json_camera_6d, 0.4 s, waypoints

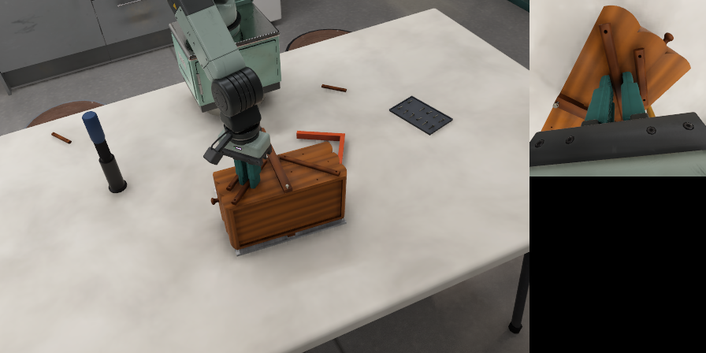R -32 5 1071, 8 71 70, -88 -28 38, 16. Camera 920, -8 -71 -70
{"arm": {"position": [-0.032, 0.005, 1.071], "rotation": [-0.465, 0.647, -0.605, -0.882, -0.277, 0.381], "gripper": 0.016}}

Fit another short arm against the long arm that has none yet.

{"arm": {"position": [-0.033, -0.002, 1.064], "rotation": [-0.465, 0.647, -0.605, -0.882, -0.277, 0.382], "gripper": 0.016}}
